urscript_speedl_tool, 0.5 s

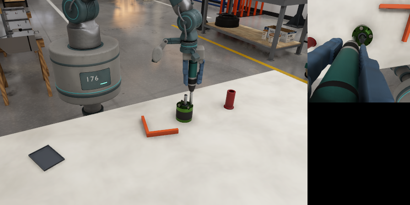R 146 459 968, 4 100 0, -100 4 6, 35. Base. Camera 635, 0 50 87, 100 -1 0

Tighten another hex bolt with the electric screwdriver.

speedl(in_tool([0.001, -0.008, -0.026, 0.00, 0.00, 0.00]), a=5)
rq_move(183)
set_base([0.000, 0.000, 0.000])
